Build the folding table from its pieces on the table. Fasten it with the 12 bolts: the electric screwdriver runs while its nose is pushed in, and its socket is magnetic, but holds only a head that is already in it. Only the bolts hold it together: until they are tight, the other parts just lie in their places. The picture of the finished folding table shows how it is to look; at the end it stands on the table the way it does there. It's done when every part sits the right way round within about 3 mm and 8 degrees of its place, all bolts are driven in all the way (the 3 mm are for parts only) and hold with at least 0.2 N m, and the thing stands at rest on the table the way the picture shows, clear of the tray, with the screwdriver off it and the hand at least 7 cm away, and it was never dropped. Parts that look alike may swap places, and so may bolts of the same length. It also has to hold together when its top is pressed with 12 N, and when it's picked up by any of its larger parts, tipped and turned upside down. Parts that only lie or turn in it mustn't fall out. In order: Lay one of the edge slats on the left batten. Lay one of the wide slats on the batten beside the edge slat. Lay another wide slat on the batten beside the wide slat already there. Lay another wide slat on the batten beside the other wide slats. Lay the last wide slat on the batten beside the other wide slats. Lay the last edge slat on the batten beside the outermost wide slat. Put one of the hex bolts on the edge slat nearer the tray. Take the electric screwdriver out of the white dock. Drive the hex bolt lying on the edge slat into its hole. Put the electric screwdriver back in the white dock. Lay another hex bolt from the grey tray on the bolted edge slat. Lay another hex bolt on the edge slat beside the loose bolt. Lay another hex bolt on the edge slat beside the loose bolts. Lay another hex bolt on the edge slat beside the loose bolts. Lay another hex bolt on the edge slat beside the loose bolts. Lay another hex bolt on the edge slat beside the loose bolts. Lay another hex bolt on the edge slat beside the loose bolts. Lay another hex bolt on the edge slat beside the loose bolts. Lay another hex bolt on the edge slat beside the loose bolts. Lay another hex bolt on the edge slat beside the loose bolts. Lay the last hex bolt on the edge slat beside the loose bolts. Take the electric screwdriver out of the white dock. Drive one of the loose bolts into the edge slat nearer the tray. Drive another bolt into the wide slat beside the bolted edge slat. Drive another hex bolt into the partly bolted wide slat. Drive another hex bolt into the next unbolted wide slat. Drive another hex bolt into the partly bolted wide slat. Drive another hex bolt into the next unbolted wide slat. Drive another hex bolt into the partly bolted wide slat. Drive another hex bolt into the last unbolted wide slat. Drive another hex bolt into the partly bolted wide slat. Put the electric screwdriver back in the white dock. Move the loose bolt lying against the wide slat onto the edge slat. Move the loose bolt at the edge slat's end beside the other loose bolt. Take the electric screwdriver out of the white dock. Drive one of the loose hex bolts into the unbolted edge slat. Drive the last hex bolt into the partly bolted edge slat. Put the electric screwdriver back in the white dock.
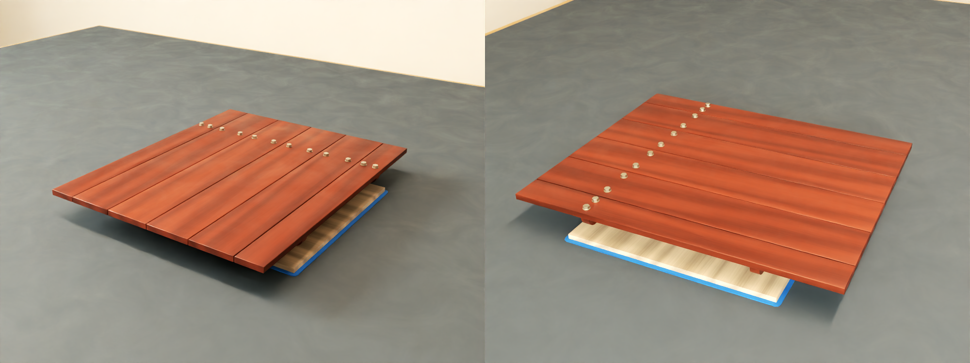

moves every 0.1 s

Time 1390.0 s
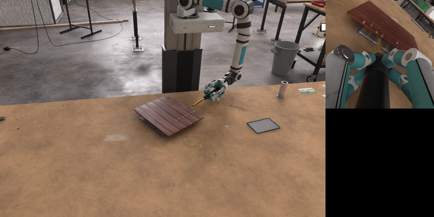C534 R567703580426519436442531576026t500476645i518493644m510515644r486516645l476492645e610588624

R493499497498501502500t498525484
R491500496t498525484
R491500495t498525484
R492500495500500500500t498525484
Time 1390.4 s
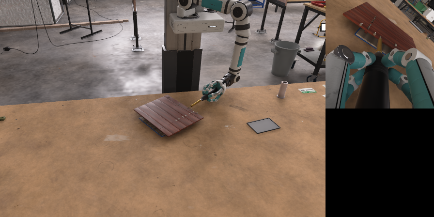C534 R564703578425518436443531576026t500476645i518493644m510515644r486516645l476492645e608590622

R493500496t498525484
R494500496t498525484
R495499497t498525484
R496499498t498525484
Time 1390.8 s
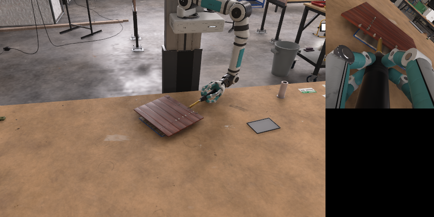C534 R562703576425518436443531576026t500476645i518493644m510515644r486516645l476492645e606591619

R497499499t498525484
R497499499t498525484
Rt498525484
R497500500t498525484
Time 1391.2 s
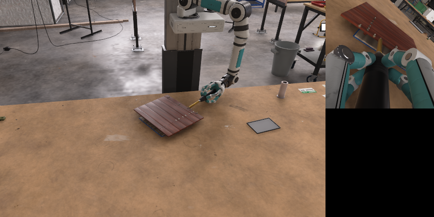C534 R561703576425518436443531576026t500476645i518493644m510515644r486516645l476492645e605591619

R497501500t498525484
R497502499t498525484
Rt498525485r510475484l538503472
R495501499t498525485
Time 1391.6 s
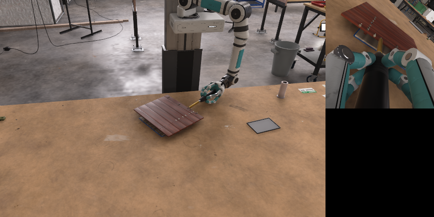C534 R561704576425517436442531576026t500476645i518493644m510515644r486516645l476492645e605592619

R495500498t498525485
R494500498t498525484
R494500497t498525485
Rt498525485
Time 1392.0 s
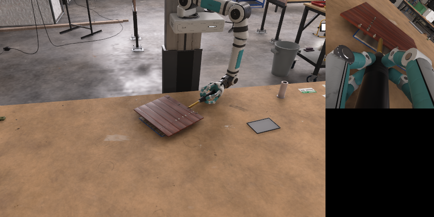C534 R560704575425517436442531576026t500476645i518493644m510515644r486516645l476492645e605592618

Rt498525485
R496500499t498525484
R497499500t498525484
R499498502t498525485
